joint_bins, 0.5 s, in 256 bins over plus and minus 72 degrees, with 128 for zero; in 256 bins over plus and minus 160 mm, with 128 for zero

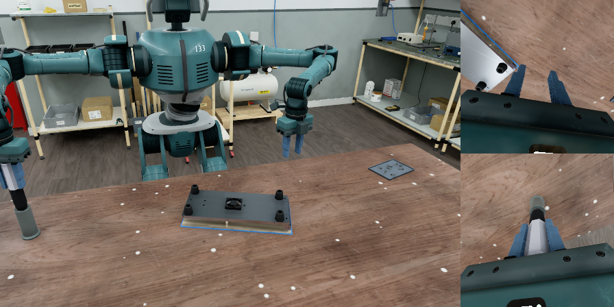R joints 117 78 -123 88 -84 84 22, 426 -505 174, 0 -1 -100, -24 -97 1, 29. L joints 93 64 -98 112 -91 84 -117, 419 290 152, 0 0 -100, -26 97 0, 41. Torso joints 368. Base. Camera 1296 -184 656, -85 26 -47, 29 96 1

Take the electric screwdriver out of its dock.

137 128 137 127 129 145 128 0 128 128 128 128 128 128 128 94 128 128 128 128
